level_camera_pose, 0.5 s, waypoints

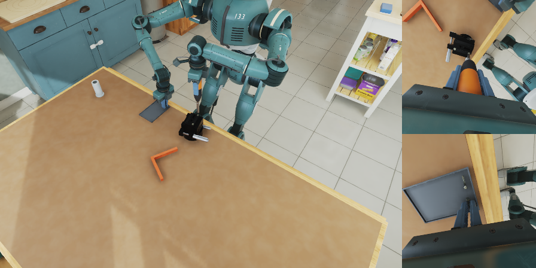R -196 999 1026, -5 100 4, 64 0 77, 7. L -12 749 870, 0 100 0, 29 0 96, 36. Base. Camera 1019, 0 77 64, 100 0 0
R451750507495600504564500577007 L497687468500600500529500596036 B500500500

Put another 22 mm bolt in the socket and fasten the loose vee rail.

R451751507495600504564500577009 L497687468500600500529500596026
